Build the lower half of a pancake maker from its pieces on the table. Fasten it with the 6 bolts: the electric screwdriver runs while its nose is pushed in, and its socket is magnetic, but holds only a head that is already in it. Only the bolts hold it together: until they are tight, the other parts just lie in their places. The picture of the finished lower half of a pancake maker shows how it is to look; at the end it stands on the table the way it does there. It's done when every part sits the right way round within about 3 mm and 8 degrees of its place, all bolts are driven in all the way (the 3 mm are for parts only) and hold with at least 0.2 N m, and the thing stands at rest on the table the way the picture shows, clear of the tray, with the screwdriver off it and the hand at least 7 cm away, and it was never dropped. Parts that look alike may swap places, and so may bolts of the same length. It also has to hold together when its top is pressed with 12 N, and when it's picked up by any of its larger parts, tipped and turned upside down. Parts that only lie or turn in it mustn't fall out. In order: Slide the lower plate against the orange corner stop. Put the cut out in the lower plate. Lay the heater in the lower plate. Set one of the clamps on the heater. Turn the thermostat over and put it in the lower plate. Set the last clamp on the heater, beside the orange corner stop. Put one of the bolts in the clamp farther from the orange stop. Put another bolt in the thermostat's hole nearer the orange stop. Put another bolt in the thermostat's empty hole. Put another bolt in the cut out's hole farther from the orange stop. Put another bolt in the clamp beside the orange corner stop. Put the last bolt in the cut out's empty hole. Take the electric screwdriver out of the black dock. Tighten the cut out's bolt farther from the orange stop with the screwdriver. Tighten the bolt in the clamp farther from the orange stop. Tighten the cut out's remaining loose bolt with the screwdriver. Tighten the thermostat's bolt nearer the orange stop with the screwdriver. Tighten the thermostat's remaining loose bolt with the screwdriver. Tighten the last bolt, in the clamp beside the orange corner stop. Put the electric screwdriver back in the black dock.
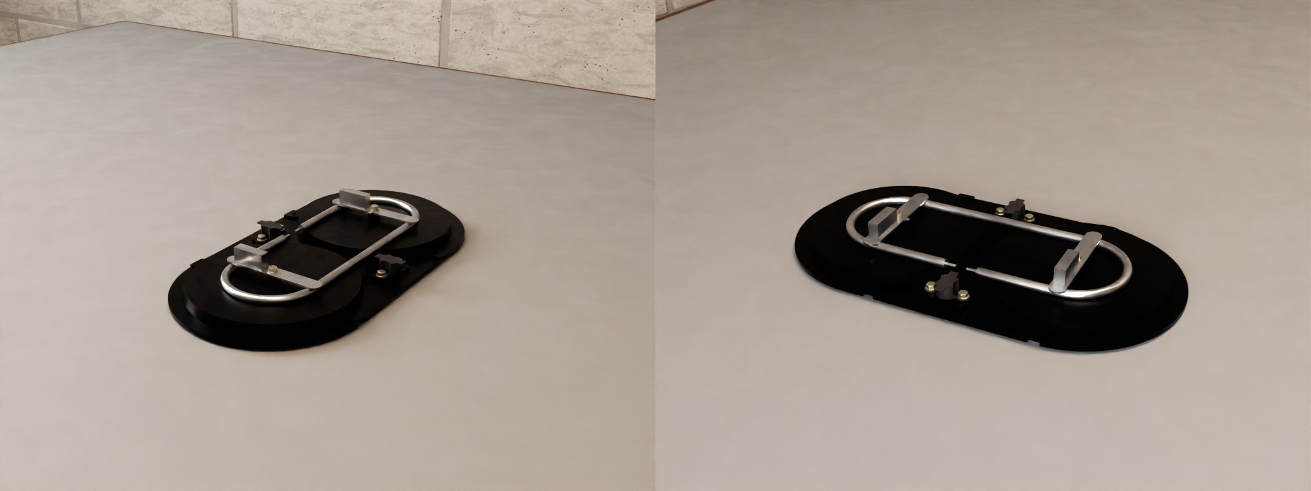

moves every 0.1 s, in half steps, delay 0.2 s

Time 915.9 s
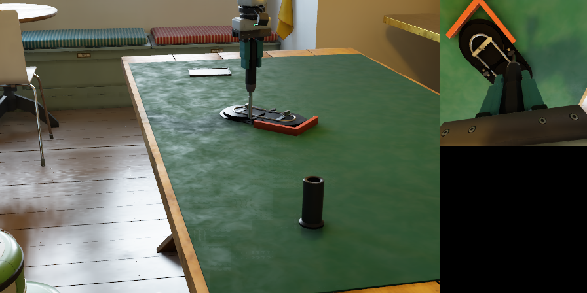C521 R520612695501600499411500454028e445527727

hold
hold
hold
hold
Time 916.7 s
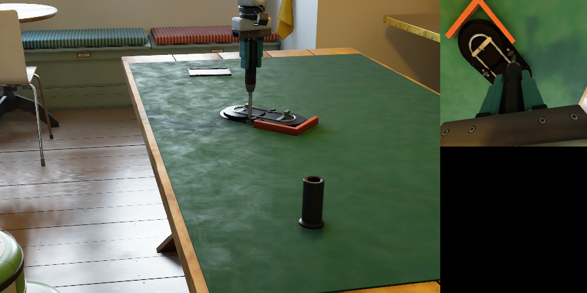C521 R520612695500600499411500454028e445527727

R501482509500522500500
R500486506500518500500
hold
hold
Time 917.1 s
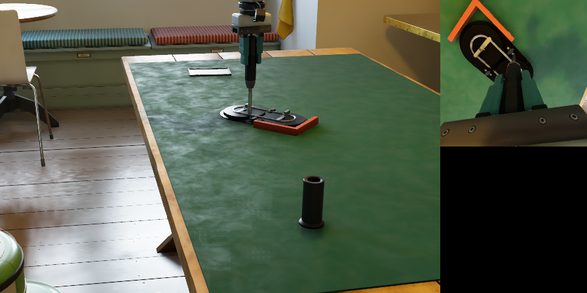C521 R520609696500600499407500464028e445523729

R500498500
hold
hold
hold
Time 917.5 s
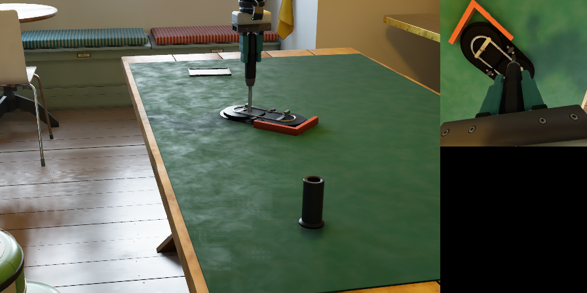C521 R520608697500600499406500466028e445522729

hold
hold
hold
hold
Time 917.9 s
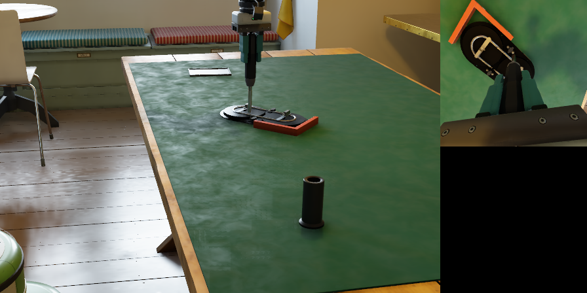C521 R520608697500600499406500466028e445523729

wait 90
R503498503497500501500
R510502513491494507500
R518506524480486514500
R523512539469478520500
R523516545463474522500
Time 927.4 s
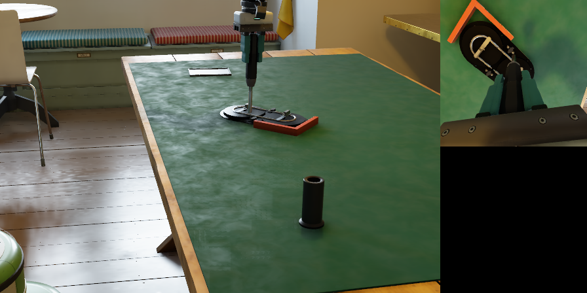C521 R522609699495600492408493462028e447523728

R520516538467480517500
R512514524479488509500
R504510512492494503500
R500506504
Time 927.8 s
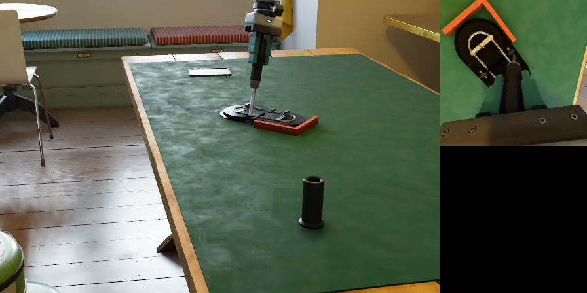C521 R526613707486594469416472454028e453527725

hold
R501500498
R499498497
R498496495
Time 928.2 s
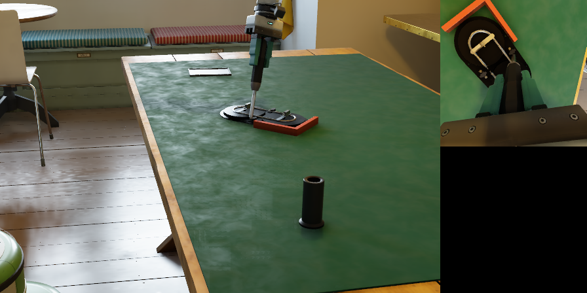C521 R526614707486594468417472453028e454528724

R496496494503500499500
R496496494
R498498495503500499500
R498496493503500499500
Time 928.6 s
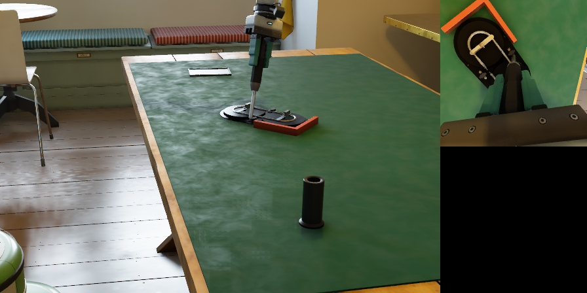C521 R526614706487594469416473452028e453527724

R494494487508500497500
R491492484513500494500
R488492480516500493500
R489494479516500493500
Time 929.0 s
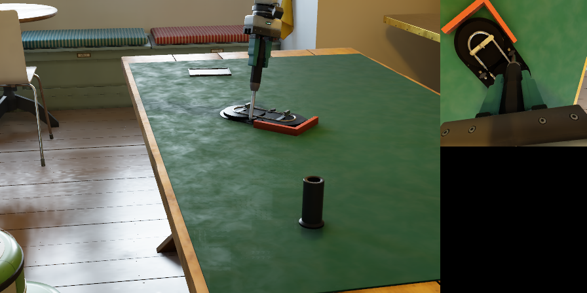C521 R525614704489596474416477451028e452527725

R491494479516500493500
R491492479513500494500
R489494479513500494500
R488496476516500493500
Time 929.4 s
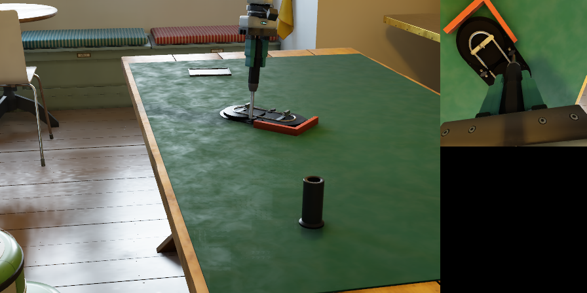C521 R523613700494599486415488449028e448524727

R490498477516500493500
R490496481512500496500
R495498490505500498500
R499498497
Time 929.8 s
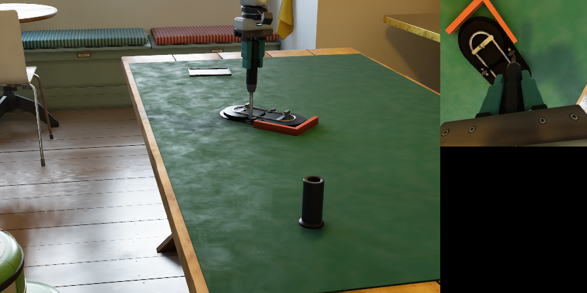C521 R521612696499600497414498448028e447524728

hold
hold
hold
hold
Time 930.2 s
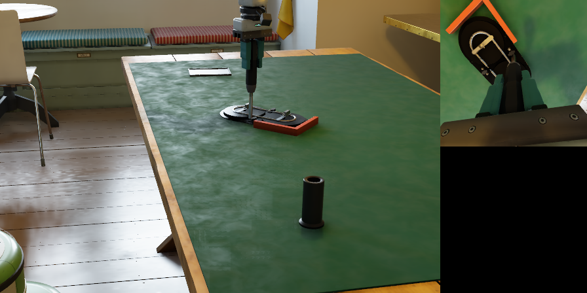C521 R521612695500600499415500448028e447524728

hold
hold
hold
R498498499
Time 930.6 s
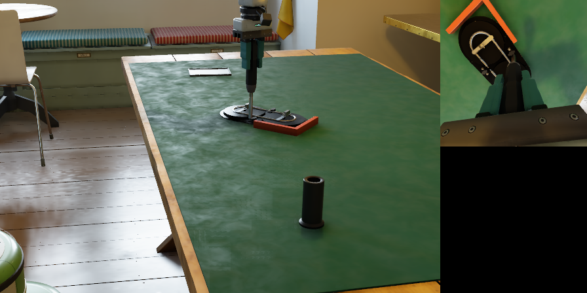C521 R521612695500600499414500448028e447524728

R498500499
R498504499
R498506499
R498508499
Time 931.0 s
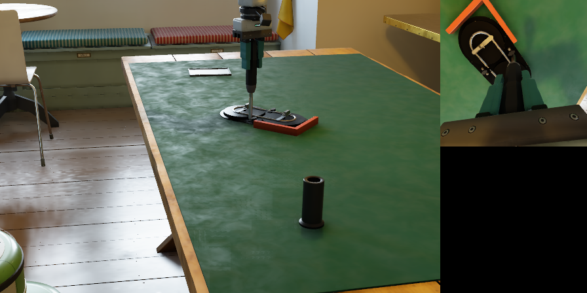C521 R521613695500600499414500448028e446524728

R500508500
hold
hold
R499506497
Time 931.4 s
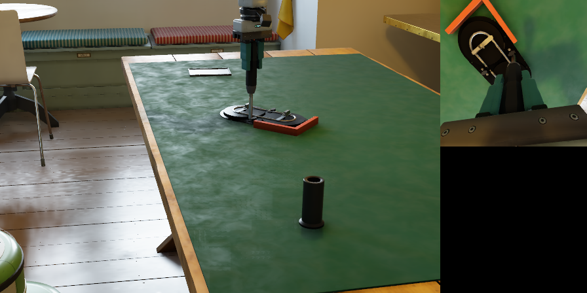C521 R521613695500600499414499448028e447524728

hold
hold
hold
hold
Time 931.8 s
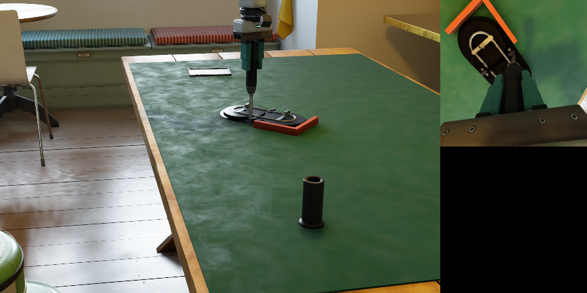C521 R521613695500600499414499448028e447524727

R498508499
R498516499
R498522499
R498524499
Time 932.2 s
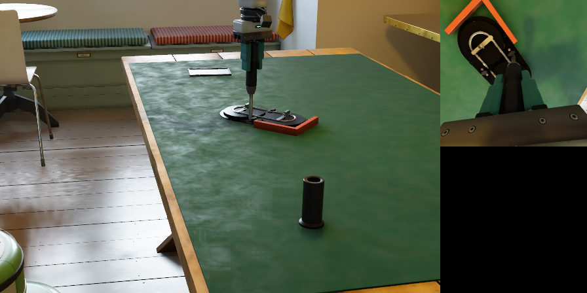C521 R521614695500600499414500448028e447525727

R498528499
R498530499
R496532499
hold
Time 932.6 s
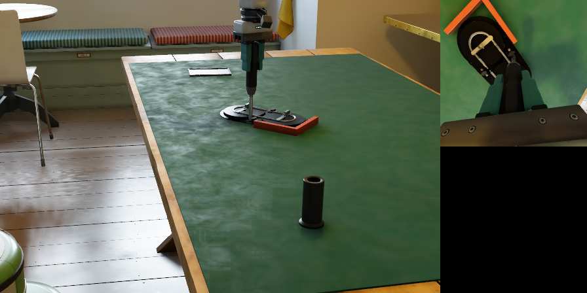C521 R521614695499600498414499448028e447525727

R497534497
hold
hold
hold
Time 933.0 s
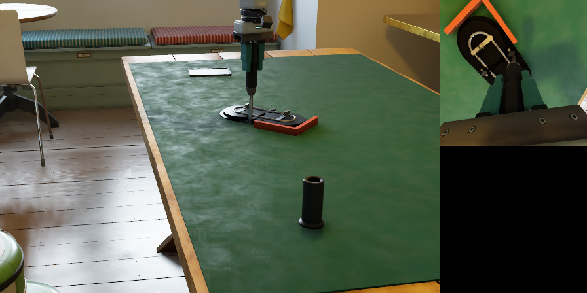C521 R521614695499600499414499448028e448525727

hold
Re490528492
hold
R497534497
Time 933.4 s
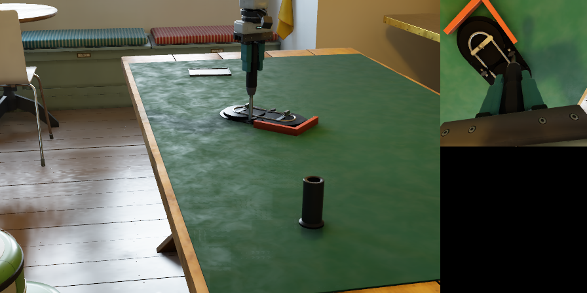C521 R521614695499600499414499448028e448525727

hold
hold
hold
hold
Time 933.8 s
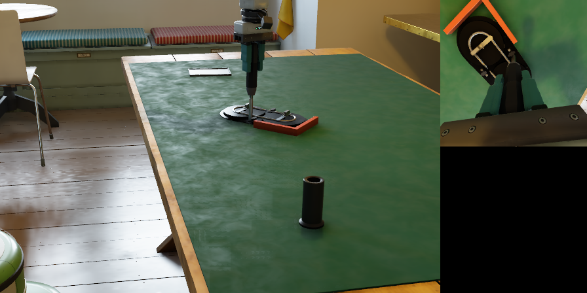C521 R521614695499600499414499448028e447526727

hold
R496534499
hold
hold
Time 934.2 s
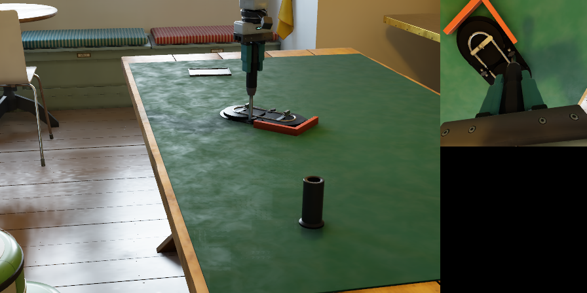C521 R521614695499600499415499448028e447526727

hold
hold
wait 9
R496530499
R496526499
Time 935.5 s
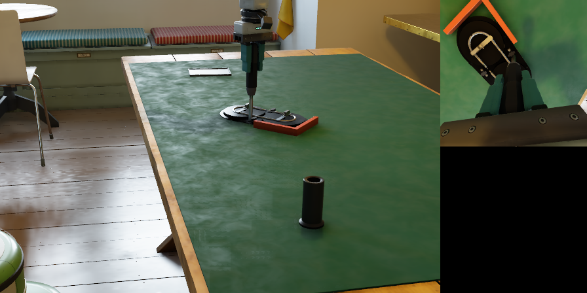C521 R521614695499600499414499448028e447526727

R497520501498500499500
R500514504496500500500
R504508512490498505500
R509504521484498507500
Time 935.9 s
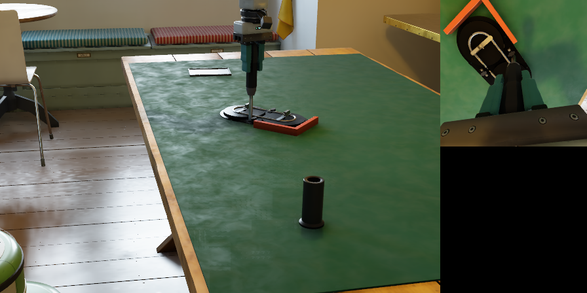C521 R521614696499600498414498448028e447526727

R511506528479498509500
R514508531476500512500
R515512534474500511500
R514512531474500511500
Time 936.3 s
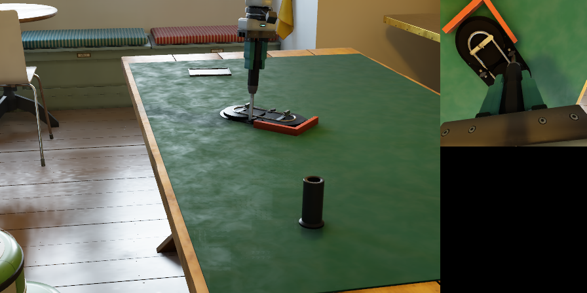C521 R523614700494599484415487448028e448525727

R513512528477500510500
R512510524479502509500
R509504516484502507500
R503492508
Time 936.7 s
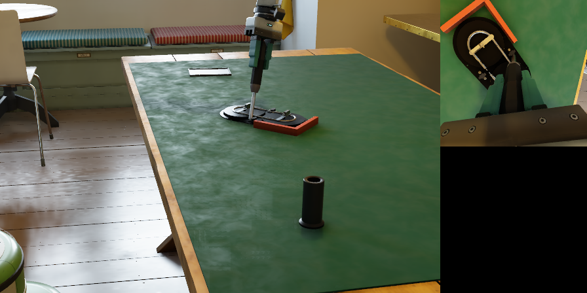C521 R526615707486593466417470453028e454527724

R502476494505502498500
R505464482516504493500
R510458468527510487500
R518458453535518481500
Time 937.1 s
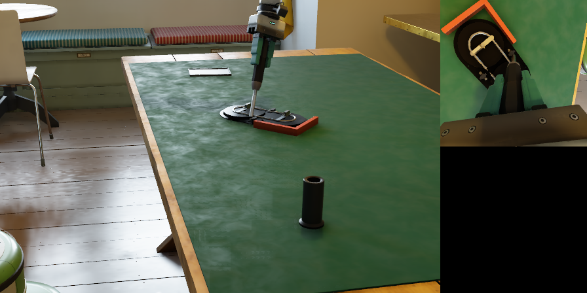C521 R527612707485593467416470454028e456525724

R530468451534522479500
R542480458530520479500
R551490475521516485500
R550496487514512491500
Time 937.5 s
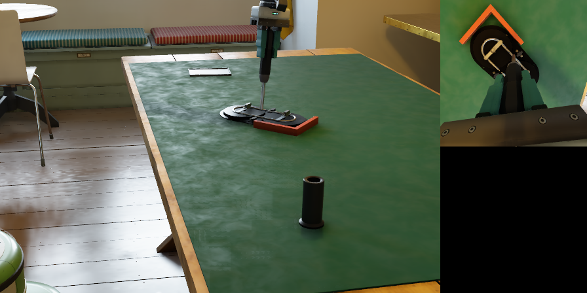C521 R532606699494599489409490461028e456519726

R544500498
R532500502503502497500
R516500502501500498500
hold
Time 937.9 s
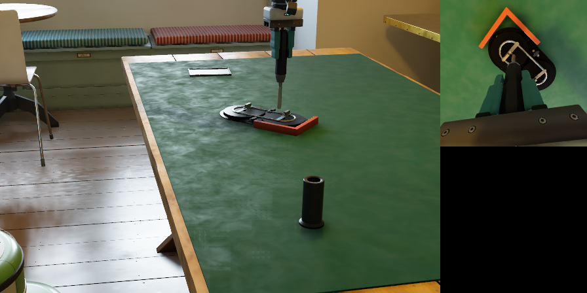C521 R542606697499600498406499467028e464517722

hold
R500498500
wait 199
R500498500502502501500
R504498491507510503500
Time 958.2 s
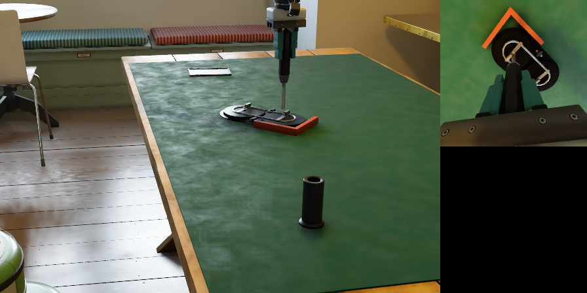C521 R543606697500600499406500467028e466518721

R509502478514522508500
R514506458524540511500
R512510447533552515500
R505514442535554514500
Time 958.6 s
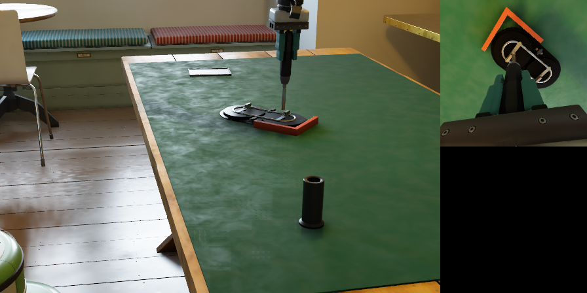C521 R545607693496600509402497482028e473516717

R499516446533548509500e558502450
R495514464522532504500
R495510481512516502500
R498504495504506500500
